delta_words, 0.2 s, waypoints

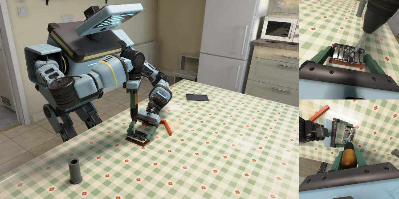R -58 472 992, 0 100 0, -11 0 -99, 34. L -36 636 994, -46 51 -73, -84 0 54, 104. Base. Camera 1429, 1 41 91, 100 -3 0

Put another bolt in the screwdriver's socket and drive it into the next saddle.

R left 1 down 4 tipaway 0 close 34 L right 0 close 5 B500500500
